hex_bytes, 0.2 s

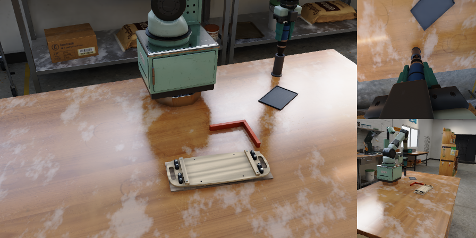R 427 604 1388, 1 100 -4, -94 0 -34, 36. Camera 1541, 0 59 81, 100 0 0

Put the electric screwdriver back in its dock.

80980184F800800800B71
